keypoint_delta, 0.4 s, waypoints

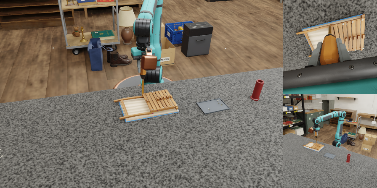R 10 666 1142, 0 100 0, 96 0 28, 31. Base. Camera 855, 0 58 81, 100 0 0

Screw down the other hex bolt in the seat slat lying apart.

R499504500511500503492500497 B500500500
